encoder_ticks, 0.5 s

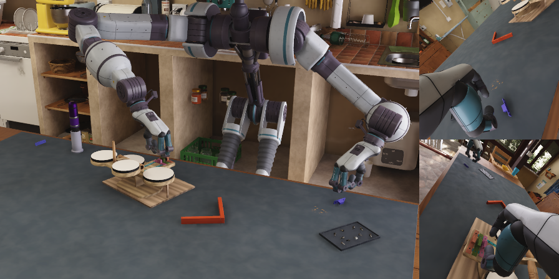R joints 129 54 -120 117 89 -31 -5, 634 -120 859, 0 0 -100, 42 91 0, 13, tips 24 35 133, 26 82 135, 9 54 93. L joints 20 51 21 108 75 -77 -33, 572 527 818, 0 0 -100, -82 58 0, 12, tips 24 -35 134, 26 -81 135, 9 -54 93. Torso joints 413. Base. Camera 2038 650 1547, -86 -35 -37, -38 93 0
3521,2657,681,3377,3055,1695,1992,13,24,35,133,26,82,135,9,54,93,2273,2629,2291,3277,2897,1172,1674,12,24,-35,134,26,-81,135,9,-54,93,413,0,0,2048

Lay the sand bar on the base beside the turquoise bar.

3509,2656,673,3397,3004,1705,2040,14,24,34,133,26,83,135,9,54,93,2270,2627,2286,3273,2894,1175,1671,12,24,-36,134,26,-81,136,9,-54,92,418,0,0,2048
